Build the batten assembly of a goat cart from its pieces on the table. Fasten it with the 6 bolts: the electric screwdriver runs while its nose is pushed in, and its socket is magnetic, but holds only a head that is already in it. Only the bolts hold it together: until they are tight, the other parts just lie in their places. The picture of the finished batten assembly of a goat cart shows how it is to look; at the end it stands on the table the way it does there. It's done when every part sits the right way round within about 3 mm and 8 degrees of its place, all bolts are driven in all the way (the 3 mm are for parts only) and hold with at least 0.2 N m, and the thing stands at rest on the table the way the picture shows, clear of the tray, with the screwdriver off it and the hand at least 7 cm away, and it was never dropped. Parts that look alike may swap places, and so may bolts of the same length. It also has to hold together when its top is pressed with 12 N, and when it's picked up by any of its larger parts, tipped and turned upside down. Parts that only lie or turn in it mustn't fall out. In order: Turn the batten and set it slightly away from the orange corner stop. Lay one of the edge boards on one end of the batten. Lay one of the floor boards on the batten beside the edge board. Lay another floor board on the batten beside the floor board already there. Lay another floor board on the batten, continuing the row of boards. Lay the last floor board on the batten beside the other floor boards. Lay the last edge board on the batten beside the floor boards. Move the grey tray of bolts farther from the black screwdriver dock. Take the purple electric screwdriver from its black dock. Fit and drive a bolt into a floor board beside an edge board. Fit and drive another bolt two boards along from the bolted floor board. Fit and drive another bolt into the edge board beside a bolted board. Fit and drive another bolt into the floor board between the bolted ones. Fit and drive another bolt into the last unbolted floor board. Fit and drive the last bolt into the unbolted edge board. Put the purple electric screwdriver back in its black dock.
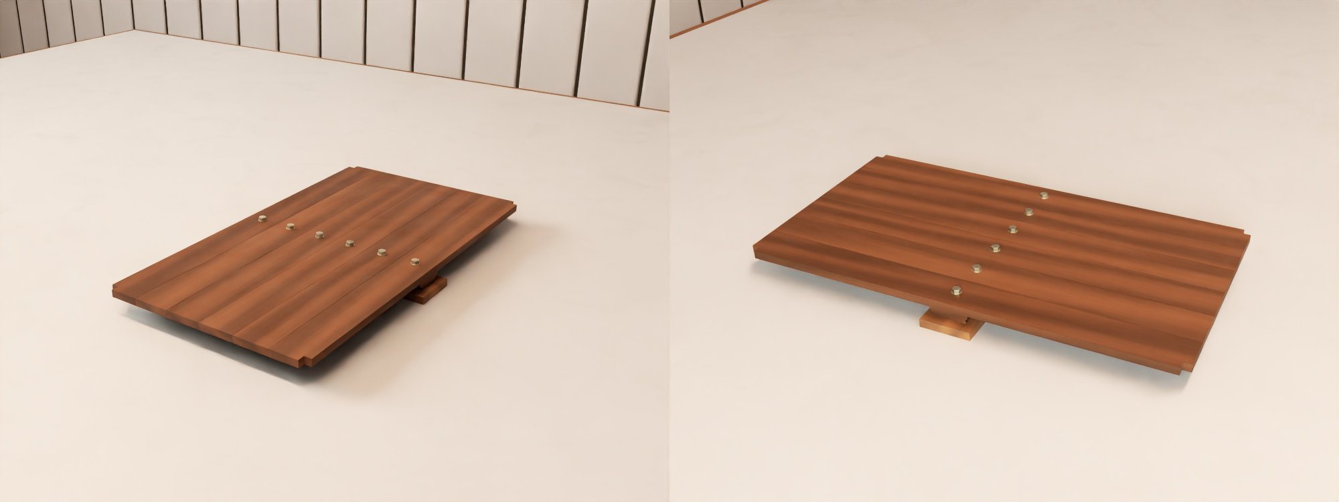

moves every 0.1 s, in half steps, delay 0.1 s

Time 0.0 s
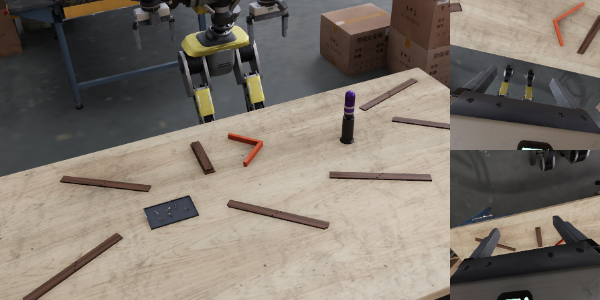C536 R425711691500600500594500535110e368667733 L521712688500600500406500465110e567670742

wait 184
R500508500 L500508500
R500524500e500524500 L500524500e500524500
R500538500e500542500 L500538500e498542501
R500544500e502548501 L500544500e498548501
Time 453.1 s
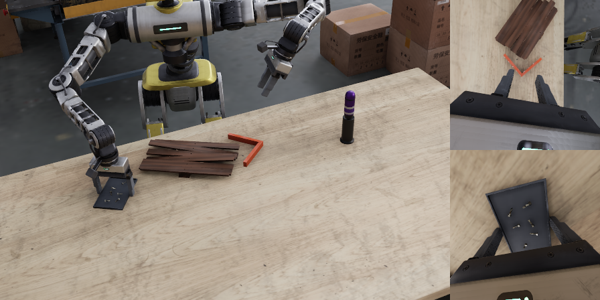C536 R392788588500600499402500518110e353725648 L512733640451587491482500598045e565693712

hold
R499502502
hold
hold
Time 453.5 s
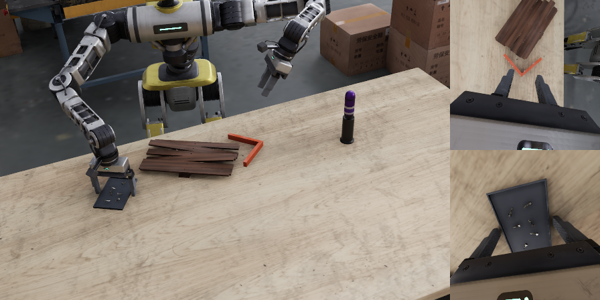C536 R392788588500600499402500518110e352725648 L512734640451587491482500598045e565693712

hold
hold
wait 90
R500496500 L504500501500502500504
R500482500 L519500501499506496500
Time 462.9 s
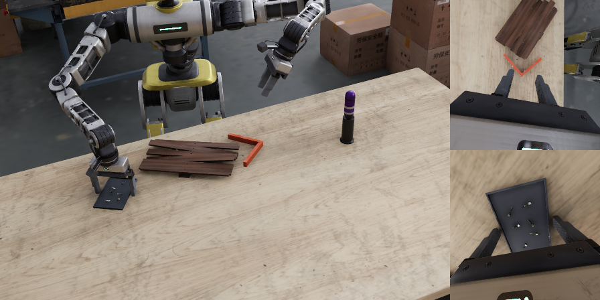C536 R392788588500600499402500518110e352725648 L513733640451587492483500599049e565693712

R499464502500502500500 L538500502498510492500
R497448511501510498500 L562500506498516486500
R491436521505520495500e469472506 L583498507497522482500
R485434537510536489500 L595494506497526480500
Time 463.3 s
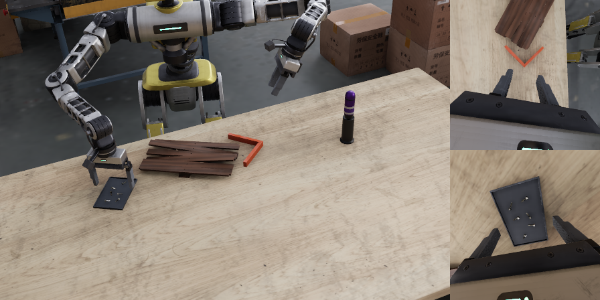C536 R391777591502600501403502526110e348721649 L526733641459591495495503600049e565694713

R479436551514548484500 L599494505496528478500
R476440556516554481500 L600494504496528478500
R474440557514556484500 L601494506496528478500
R476438556516554483500 L603494506498528476500
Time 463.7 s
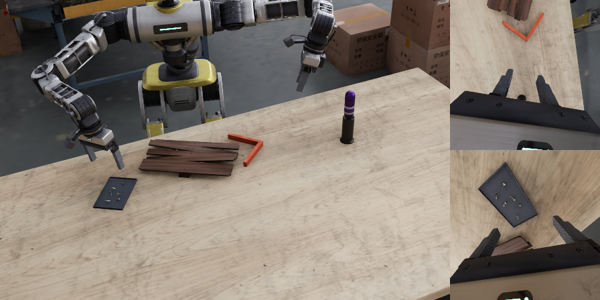C536 R386763602516598506422509562110e335718656 L548732642473596500517505598049e565694713

R475438554516554481500 L603494506498526476505
R475440554516556481500 L602494504496528476500e497490497
R476440556516556483500e443476559 L602496502496528478497
R476438556516554483500 L594494502496526478500
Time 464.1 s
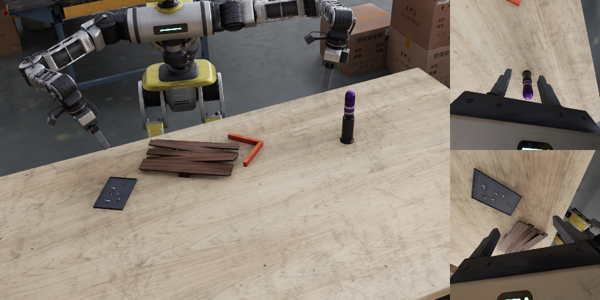C536 R381750615532594507455509589110e322714668 L571731643489599501537503593052e565692712

R479438553514554482500 L580496504497522480500
R479442551514552482500 L558498501498516486500
R481446544514546484500 L535498499498510492500
R485460531511534489500 L516500500498504494500
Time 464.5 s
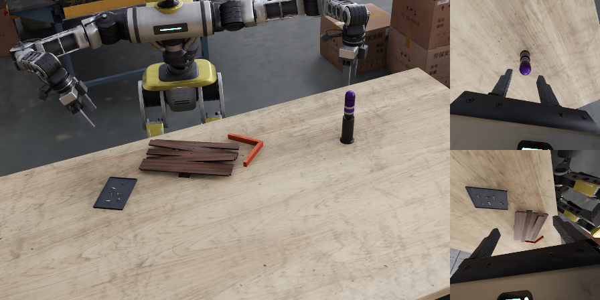C536 R376737626546589500493503600110e313708683 L584730643499600500549500587051e564691711

R491476519506520492500
R496488507503510495500
R499498502
hold
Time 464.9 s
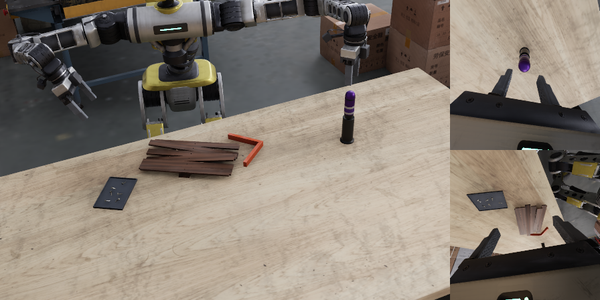C536 R375734628549587498504500600110e311706688 L584730643500600500549500587051e565691711

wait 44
L500502500
L500518500
L502540499
L502562499
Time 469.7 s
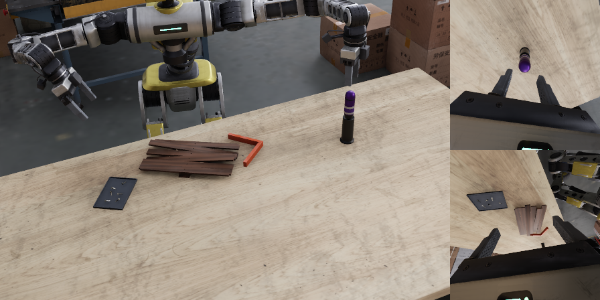C536 R375734628549587498503500600110e311706687 L584733643500600500549500587051e565692711

L500576500
L500582500
L498578501
L498560501
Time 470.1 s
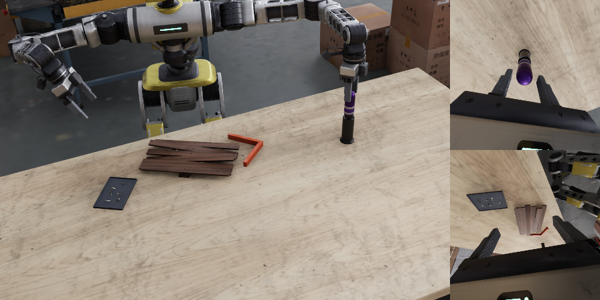C536 R375734628549587498503500600110e311706687 L584750643500600500549500587051e565697713

L500542500
L500530500
L500524500
L498518501
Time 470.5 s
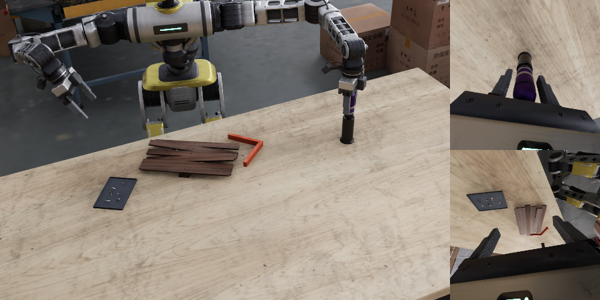C536 R375734628549587498503500600110e311706687 L584759643500600500549500587051e566698713

L498512501
L500506500
hold
hold
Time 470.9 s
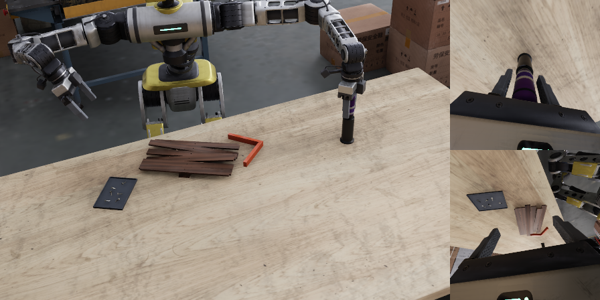C536 R375734628549587498503500600110e311706687 L584761643500600500549500587051e566698712

L500500500500500500464
hold
hold
L500500500
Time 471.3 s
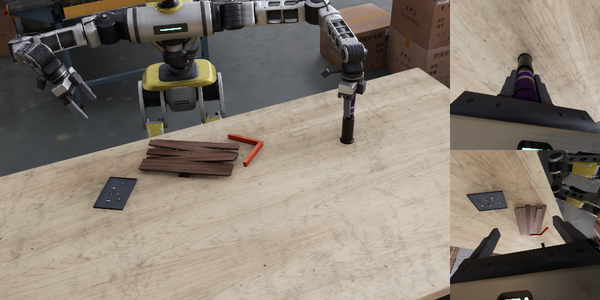C536 R375734628549587498503500600110e311706687 L584761643500600500549500587033e566698712

L500498500
L500488500
L500474500
L500460500
L500450500
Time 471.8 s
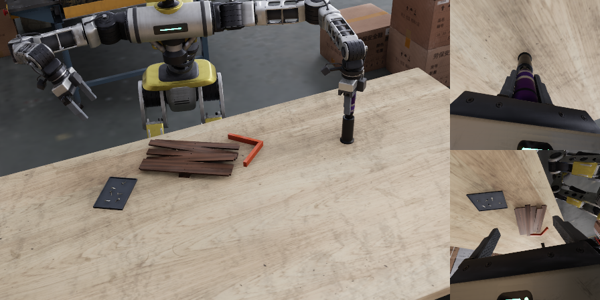C536 R375734628549587498503500600110e311706687 L584756643500600500549500587033e566698713

L499434498
L499420498
L498416501
L499420502
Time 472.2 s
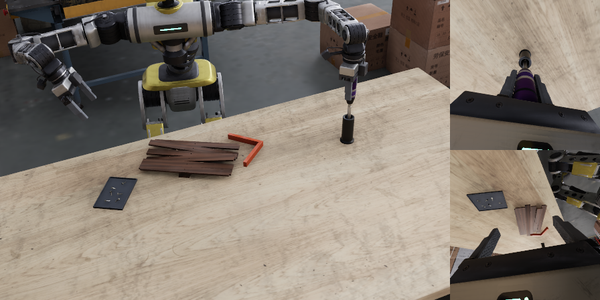C536 R375734628549587498503500600110e311706687 L584740643500600500549500587033e565695712

L500436500
L499456498
L499478498
hold
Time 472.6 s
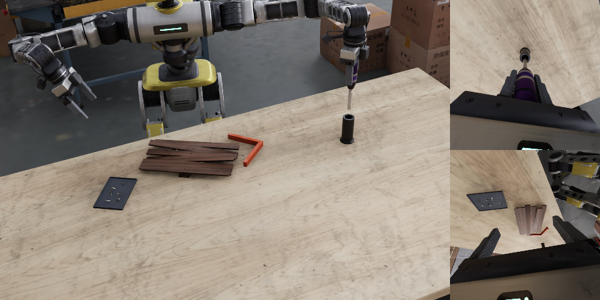C536 R375734628549587498503500600110e311706687 L584730643500600500549500587033e565693710

hold
hold
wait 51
R499500498501500502493 L498498501
R506510490499498504500 L484498500
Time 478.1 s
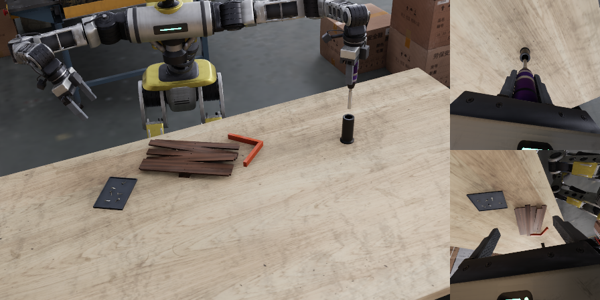C536 R375734628549587498503500600106e311706687 L584730643500600500549500587033e565693710

R513524478500496506483 L465498499
R523542461499494513500 L439500498
R531556444498494517482 L418504495
R536564432499494519500 L405504492e499494504
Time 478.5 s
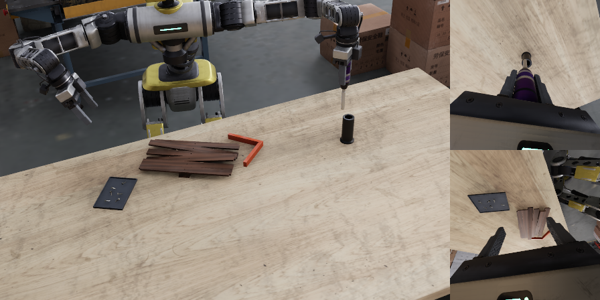C536 R379740622542591500500500600072e317711676 L574731643501600500549500587033e565694712

R537568428497492521482e557522425 L397504492
R537570430497490521500 L395504493
R535568431497492521482 L395510495
R535570431497492521500 L395510495
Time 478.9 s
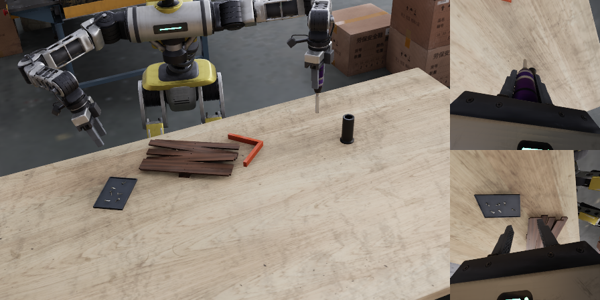C536 R387756606528596502493500600036e331716660 L552732641501600500549500587033e565691710

R537568430496492522484 L395506495
R536566432495492520500 L397504492
R532564440496494518495 L398504490
R521564455497496513500 L396504491e478472450
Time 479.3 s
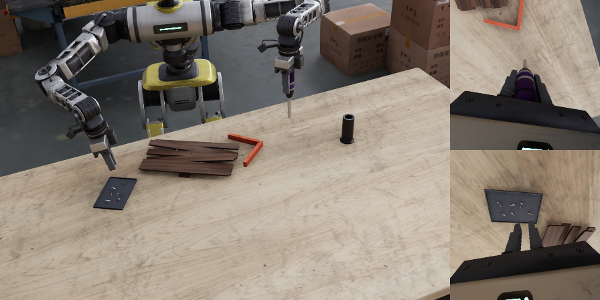C536 R395770591512599502487500599011e348720648 L529734640501600500549500587033e562688702

R513562470498496509500e543514484 L393506494
R504552484 L393504494
R502538493 L395504493
R500524500 L395504495e456470435
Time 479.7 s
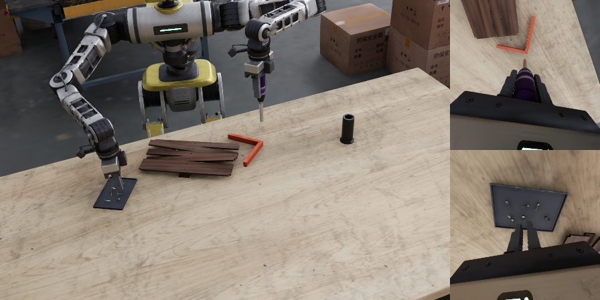C536 R397783586507600501485500599011e355723646 L505736639501600500549500587033e555681688

R500508500 L397504494
L397502494
L396502491e435476437
L396504491
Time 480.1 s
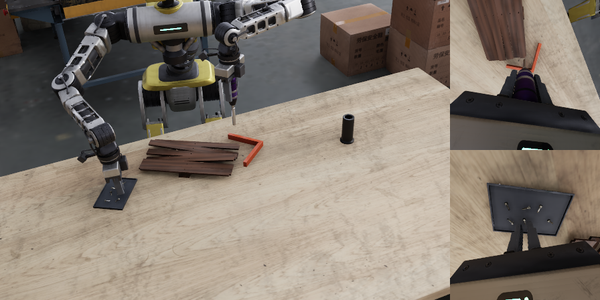C536 R397785586507600501485500599011e356723646 L483737638501600500549499587033e541676674

L397506492
L401506493e422486448
L409506493
L432504495
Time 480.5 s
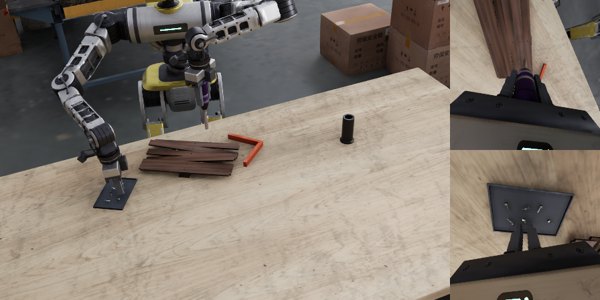C536 R397785586507600501485500599011e356723646 L460739637501600500549499587033e524673662

L462502498
L483500498
hold
L498498499
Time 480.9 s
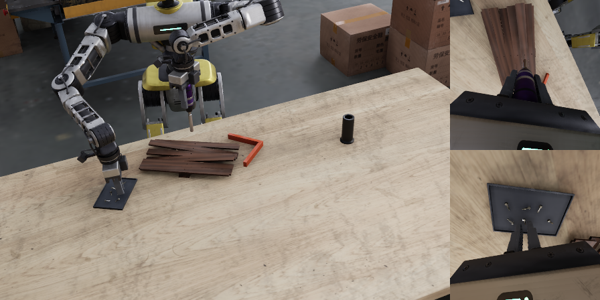C536 R397785586507600501485500599011e356723646 L452739636500600500549500587033e519673660

L498498501
L498498501
hold
hold
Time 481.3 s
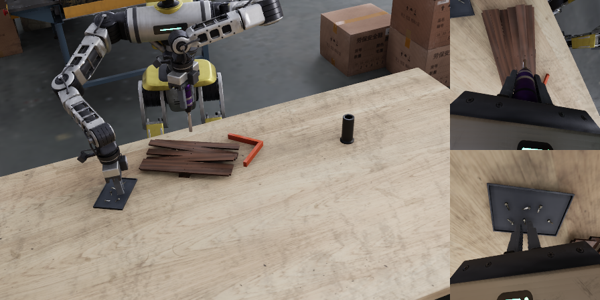C536 R397785586507600501485500599011e356723646 L452739636500600500549500587033e519673659

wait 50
R501504502
R501508502
R501510502
R502510501
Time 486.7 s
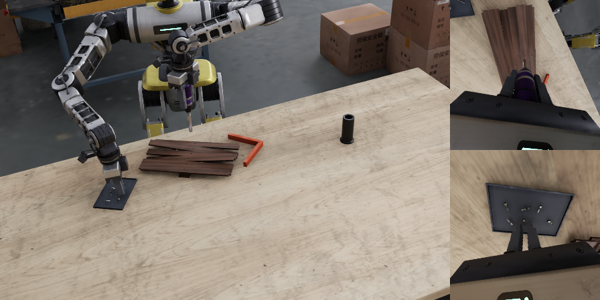C536 R397786586507600501485500599011e356724646 L452739636500600500549500587033e519673659

R502510501
R500508500
R500504500
R500502500
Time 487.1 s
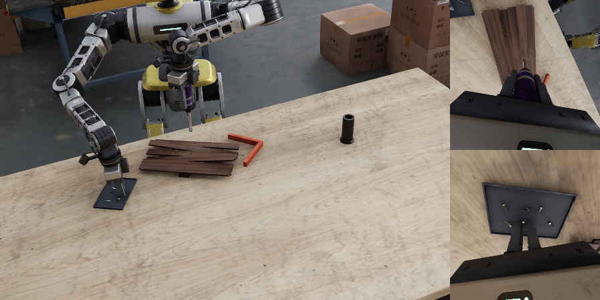C536 R398788586507600501485500599011e356725646 L452739636500600500549500587033e519673659

R500502500500500500497
hold
hold
hold
R500502500500500500494
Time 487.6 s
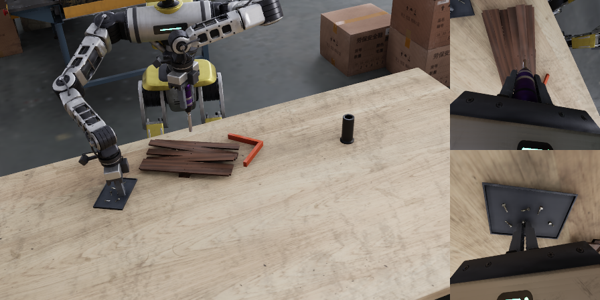C536 R398788586507600501485500599006e356725646 L452739636500600500549500587033e519673659

hold
hold
hold
hold
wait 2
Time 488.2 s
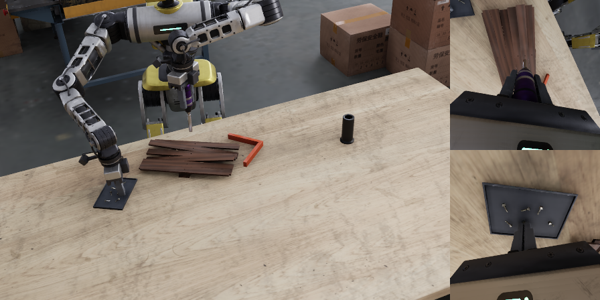C536 R398788586507600501485500599001e356725646 L452739636500600500549500587033e519673659

hold
hold
hold
hold
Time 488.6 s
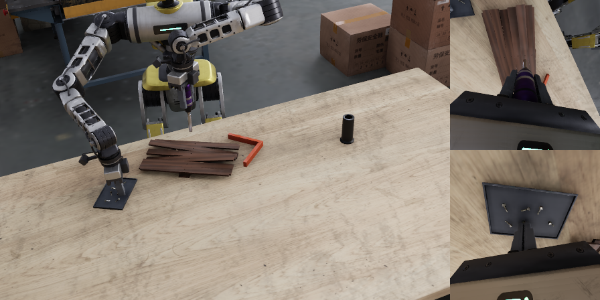C536 R398788586507600501485500599001e356725646 L452739636500600500549500587033e519673659

hold
hold
hold
hold
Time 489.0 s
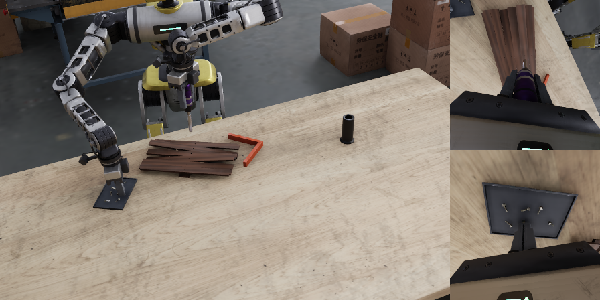C536 R398788586507600501485500599001e356725646 L452739636500600500549500587033e519673659

hold
hold
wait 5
R500496500
R502482499
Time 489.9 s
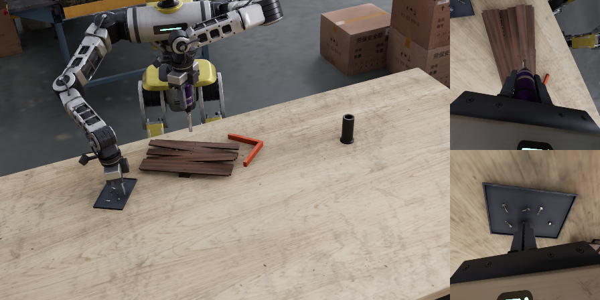C536 R398788586507600501485500599002e356725646 L452739636500600500549500587033e519673659

R503462503496498501500
R507444511493492504500
R516446523484482509500
R530468544471468516500
